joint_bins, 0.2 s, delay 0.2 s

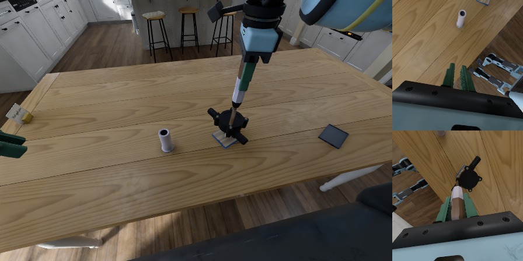R joints 139 40 -86 98 -73 103 -12, 506 -198 1051, 1 1 -100, 96 -29 1, 28. L joints 98 63 -32 128 -75 101 5, 404 254 1050, 21 -37 -91, -87 -50 0, 15. Torso joints 359. Base. Head -12 50. Camera 206 -16 1255, 63 -13 -77, -21 -98 0

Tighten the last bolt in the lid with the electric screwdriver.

126 129 127 130 126 126 128 1 128 128 128 128 128 128 128 35 128 128 128 128 128 128
